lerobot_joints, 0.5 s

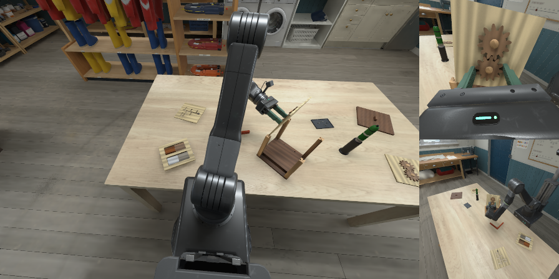R joints 11 56 90 -55 98 -43, 422 -296 230, -69 -69 -20, -72 65 25, 62. Torso joints 470. Base. Camera -94 5 743, 59 4 -81, 7 -100 0
{"j1.pos": 11.4, "j2.pos": 55.9, "j3.pos": 90.1, "j4.pos": -55.4, "j5.pos": 97.7, "j6.pos": -43.1, "grip.pos": 56, "t1.pos": 470.1, "forward.pos": 0.0, "left.pos": 0.0, "turn_left.pos": 0.0}

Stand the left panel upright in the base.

{"j1.pos": 10.4, "j2.pos": 62.0, "j3.pos": 88.3, "j4.pos": -59.1, "j5.pos": 106.3, "j6.pos": -40.6, "grip.pos": 43, "t1.pos": 470.1, "forward.pos": -0.1, "left.pos": -0.3, "turn_left.pos": 0.0}
